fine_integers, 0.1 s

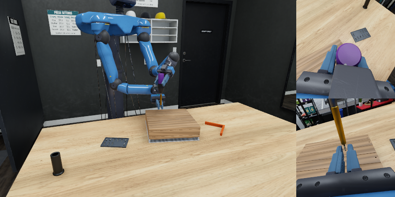R 590 -137 925, 75 -61 -26, -63 -78 0, 12. L 602 -159 1088, 12 -76 -64, -99 -14 -1, 41. Base. Camera 1286 -963 1317, -67 68 -30, 72 70 -1
58987,-13666,92471,20916,-7467,15976,1185,60174,-15915,108800,18399,-16018,8733,4080,0,0,0

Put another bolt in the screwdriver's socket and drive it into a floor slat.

58697,-13422,92489,20930,-7484,15973,1185,60102,-15905,109113,18408,-16022,8726,3090,5,13,4
